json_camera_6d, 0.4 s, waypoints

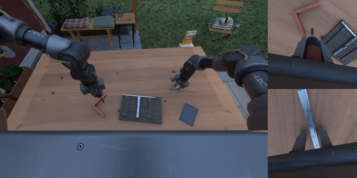R 364 -15 865, 1 51 86, -42 -78 46, 32. L -208 32 607, 0 49 87, 94 -30 17, 31. Base. Head 0 60. Camera 755, 0 -50 -87
{"right": {"position": [0.364, -0.015, 0.865], "rotation": [-0.910, 0.361, -0.205, -0.415, -0.782, 0.464], "gripper": 0.032}, "left": {"position": [-0.208, 0.032, 0.607], "rotation": [-0.344, -0.820, 0.458, 0.939, -0.298, 0.171], "gripper": 0.031}, "base": [0.000, 0.000, 0.000], "head": [-0.002, 1.048]}

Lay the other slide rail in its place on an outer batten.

{"right": {"position": [0.364, -0.015, 0.865], "rotation": [-0.910, 0.361, -0.205, -0.415, -0.782, 0.465], "gripper": 0.023}, "left": {"position": [-0.208, 0.032, 0.606], "rotation": [-0.344, -0.820, 0.458, 0.939, -0.298, 0.171], "gripper": 0.010}, "base": [0.000, 0.000, 0.000], "head": [0.001, 1.046]}
